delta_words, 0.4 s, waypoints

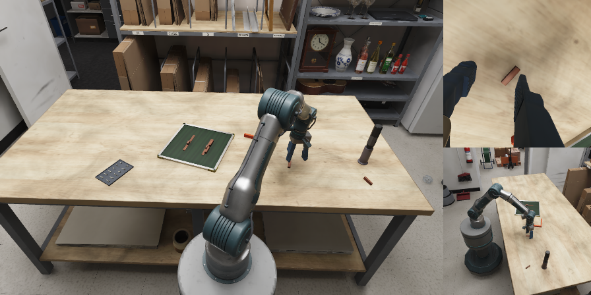R 335 877 993, -11 99 -3, -98 -11 -16, 66. Base. Camera 926, 1 63 77, 100 -1 0

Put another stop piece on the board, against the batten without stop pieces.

R left 27 away 23 cw 40
